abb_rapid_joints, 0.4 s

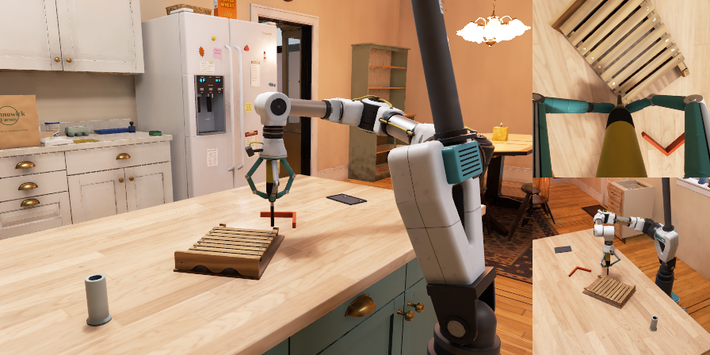R joints 119 31 -91 94 -79 94 -77, 571 -40 122, 3 1 -100, 77 -64 2, 20, tips 0 -17 166, 13 7 166, -16 7 166. Torso joints 170. Base. Camera -217 821 446, 67 -72 -20, -73 -68 -1
MoveAbsJ [118.5,31.2,-91.3,94.3,-79.0,93.6,-76.8], vmax, fine, tool0;
g_MoveTo 19.8;
Set_thumb [0.0,-17.4,165.7];
Set_index [12.8,6.6,165.6];
Set_middle [-15.6,7.0,165.7];
Set_torso [169.8];
Set_base [0.0,0.0,0.0];

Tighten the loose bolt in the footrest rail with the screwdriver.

MoveAbsJ [117.7,33.1,-90.6,95.7,-79.0,92.0,-77.2], vmax, fine, tool0;
g_MoveTo 4.8;
Set_thumb [0.0,4.6,150.8];
Set_index [-8.3,-7.2,147.6];
Set_middle [9.5,-10.0,144.7];
